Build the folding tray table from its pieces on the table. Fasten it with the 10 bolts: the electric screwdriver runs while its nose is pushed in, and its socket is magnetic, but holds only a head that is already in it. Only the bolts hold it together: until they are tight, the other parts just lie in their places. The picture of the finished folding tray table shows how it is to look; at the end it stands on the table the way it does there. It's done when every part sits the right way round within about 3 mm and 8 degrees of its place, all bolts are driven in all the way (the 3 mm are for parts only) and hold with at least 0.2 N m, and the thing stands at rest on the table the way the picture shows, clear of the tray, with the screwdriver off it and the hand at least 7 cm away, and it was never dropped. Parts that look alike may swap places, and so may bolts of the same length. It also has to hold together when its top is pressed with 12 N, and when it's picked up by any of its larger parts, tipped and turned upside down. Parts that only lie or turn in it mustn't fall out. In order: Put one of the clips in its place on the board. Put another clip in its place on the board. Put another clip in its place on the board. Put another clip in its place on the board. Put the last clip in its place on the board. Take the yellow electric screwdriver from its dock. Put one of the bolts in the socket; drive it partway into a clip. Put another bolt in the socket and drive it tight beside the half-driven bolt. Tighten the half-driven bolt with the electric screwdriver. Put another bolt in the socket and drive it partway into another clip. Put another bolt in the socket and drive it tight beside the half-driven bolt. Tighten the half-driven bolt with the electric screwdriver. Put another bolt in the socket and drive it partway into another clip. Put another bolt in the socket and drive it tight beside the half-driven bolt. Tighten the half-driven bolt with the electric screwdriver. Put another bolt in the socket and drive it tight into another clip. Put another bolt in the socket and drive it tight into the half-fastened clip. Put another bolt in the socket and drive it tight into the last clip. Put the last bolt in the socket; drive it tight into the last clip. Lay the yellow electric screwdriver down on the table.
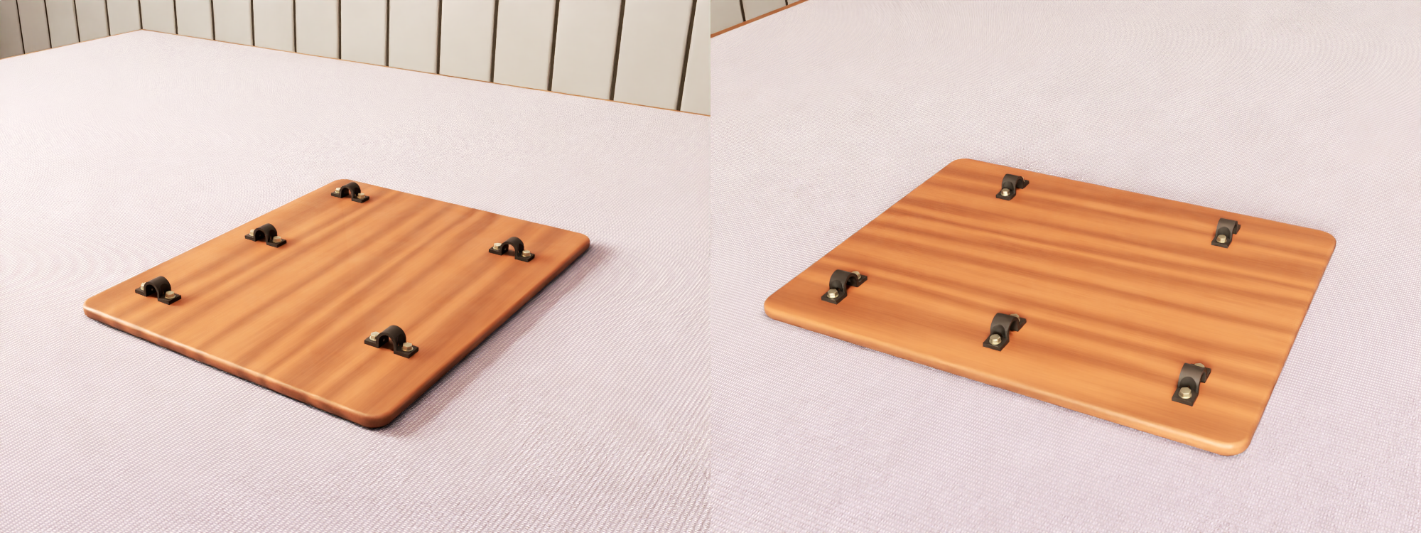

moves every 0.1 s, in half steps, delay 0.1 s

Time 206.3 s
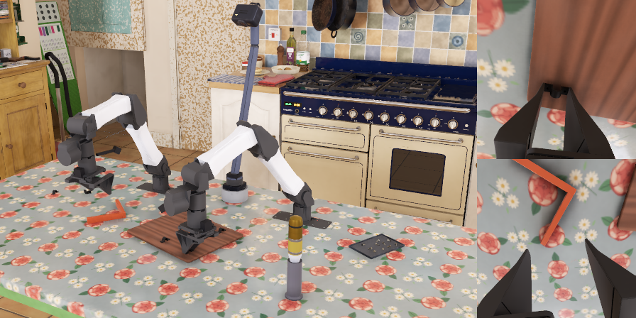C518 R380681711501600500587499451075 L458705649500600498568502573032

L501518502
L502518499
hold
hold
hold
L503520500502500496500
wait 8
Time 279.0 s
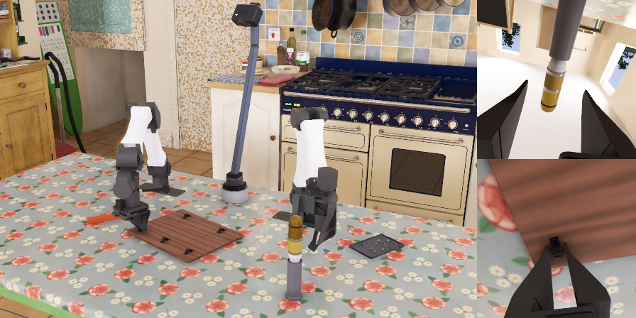C518 R419704688498599487571492430022 L541675606455504411589499455075

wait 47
E502500
E514500
E532500
E542500
E535500
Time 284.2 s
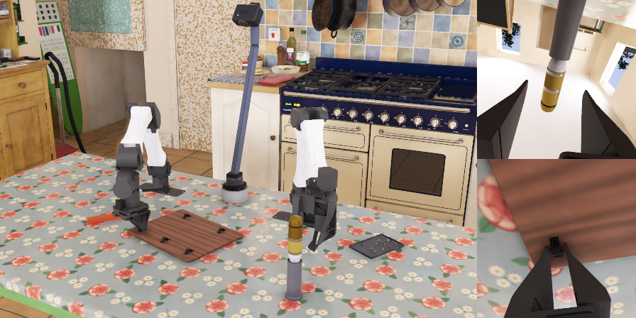C518 R419704688498599487571492430022 L541675606455504411589499455075

hold
hold
hold
hold
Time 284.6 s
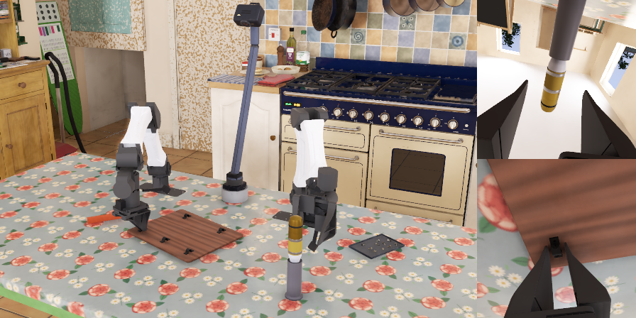C518 R419704688498599487571492430022 L541675606455504411589499455075

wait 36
L496494493
L491496480
L487496464497500499500
L479496454
L476498449
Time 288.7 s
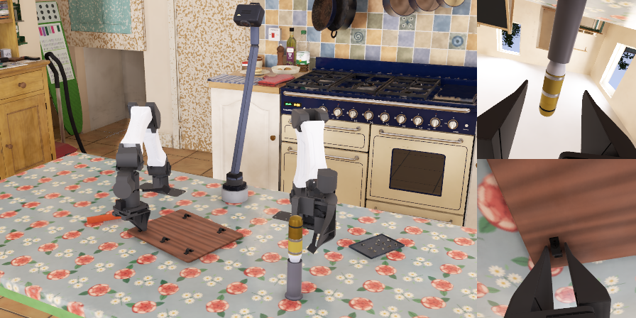C518 R419704688498599487571492430022 L539675602455504411589499455075

L475502448498500501500
L475504448
L477506451501498502500
L481506458
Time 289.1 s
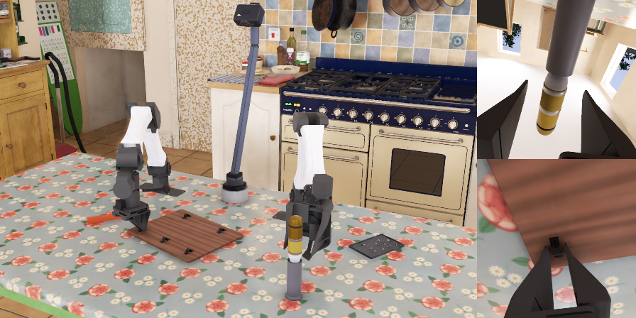C518 R419704688498599487571492430022 L534676592455504411589499455075

L486506467
L490506478503500501500
hold
hold
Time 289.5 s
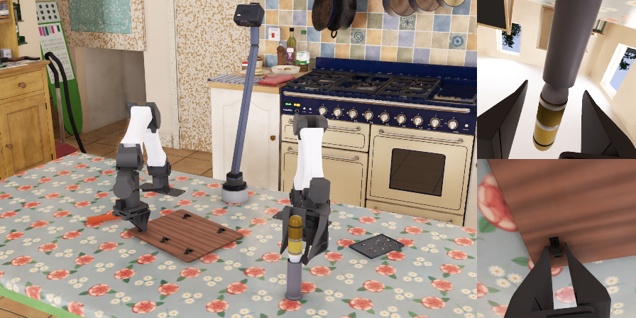C518 R419704688498599487571492430022 L532676588455504411589499454075

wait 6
L497506495503498501460
L497506495503498501460
L497506495503500501460
L497506495503500501460
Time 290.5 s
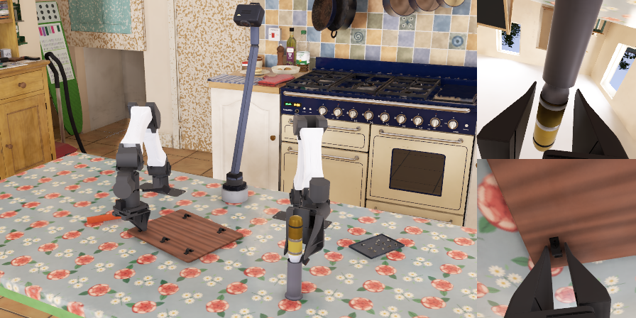C518 R419704688498599487571492430022 L532676588455504411589499455042

L499506494503498501464
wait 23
R500494500 L500488491498498501500
R499476498498500501500 L499448487488498502500
R503454496496500500500 L498412485479498500500
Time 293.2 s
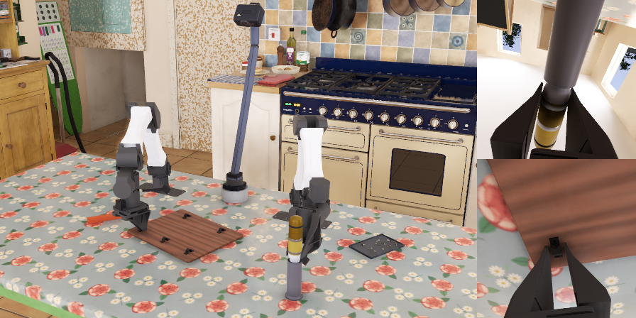C518 R419704688498599487570493429022 L532676588454504411589499454036

R502434495495498498500 L498386485473498501500
R504422495491492496503 L499358487468498500500
R509416495487482493500 L500336488466498501500
R512416500482472489504 L499316489
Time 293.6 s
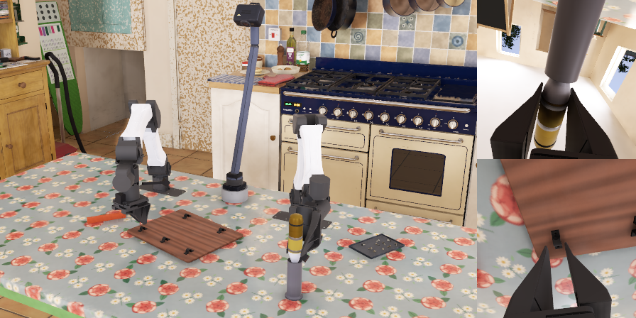C518 R420695688500599487573491432025 L532671588455506411589500455036

R517416502479462484500 L499302489
R519418505477454483504 L498298492
R520420507473452485500 L495300496466500501500
R519420510470452487504 L482312505468504500500
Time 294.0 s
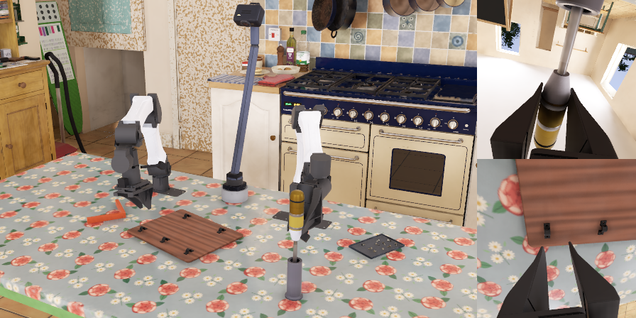C518 R423684689512597479585478451033 L532655588455504411589500455036

R519420510468452488500 L460330515468512500500
R518422511466452489504 L437360526469520499500
R516422512465452490500 L415396537471528498500
R515420514463452491505 L399418545472534500500
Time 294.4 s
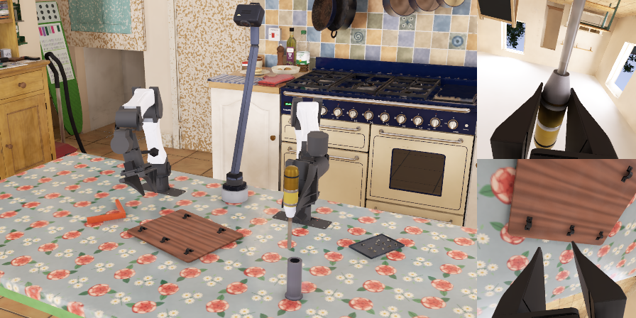C518 R427671690529590468593465487041 L526641590450504414586500449036

R518418515461452492500 L394420548470536501500
R521416516458454494504 L395422555469536502500
R521418516456454495500 L399424561470536503500
R520420519455456498504 L400426568471538505500
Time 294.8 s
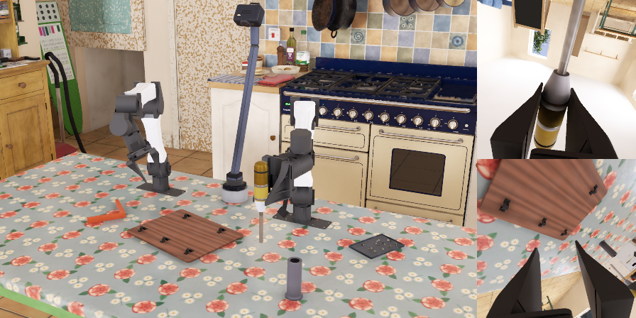C518 R431656693548578459588463531050 L504641599430505429572499430036

R521420520453458499500 L406424569471538505500
R520418523451458498504 L410424572469536506500
R519416526449458499500 L414424576470536508500
R521418529450460501504 L419426580470536508500
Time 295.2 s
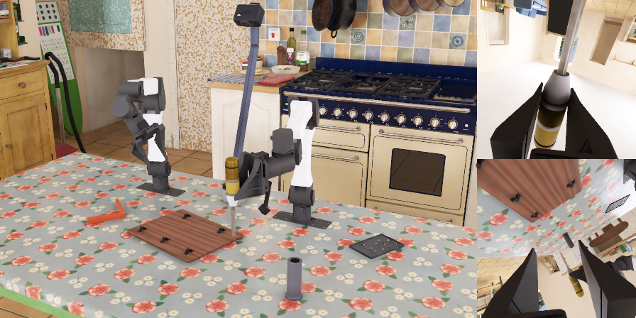C518 R434645695560565454575474561058 L488642609417505444556499417036

R522418531450460501500 L422430585469538511500
R521424529453466501500 L425434591472538511500
R516438525462474501500 L428436591474536510500
R512454521472482500500 L431434594473536513500
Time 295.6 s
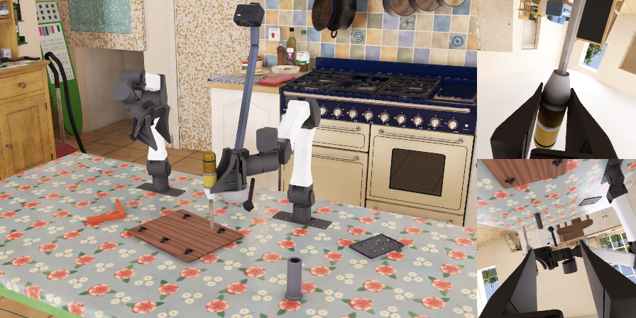C518 R439632700572551453556497583062 L473643624407505465535499406036

R505472513 L439436599476536514500
R502482508493498499505 L445438602476538514500
L450438602476538514500
R499486507496500500497 L453442604477536516500
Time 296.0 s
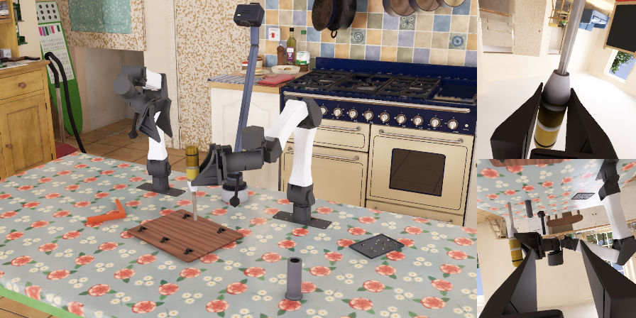C518 R440627702575546453550506586067 L459643644401504490510498401036

L459446606479536516500
L463448606481538515500
L468446603479536516500
L474448604480536518500
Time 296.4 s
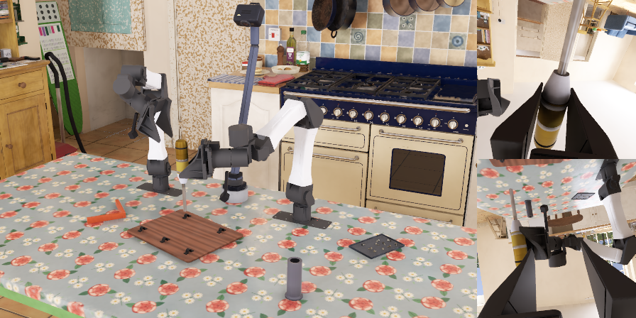C518 R440627702575546453550506586064 L452644661401505510490499400036

L481450605483538519500
L487450604483538519500
L491450606484538521500
L496456599484534521500
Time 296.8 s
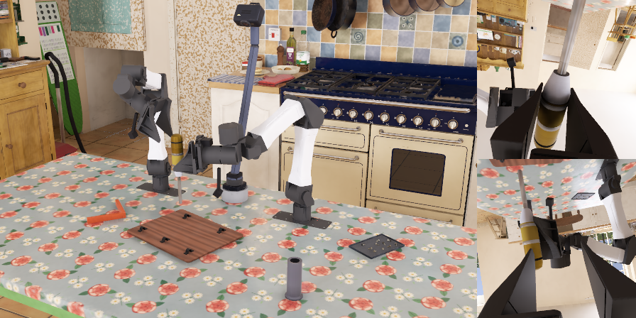C518 R440627702575546453550506586064 L448645679405505532468499405036

L498470582487528519500
L497478557487522519500
L496478530487514519500
L493474513
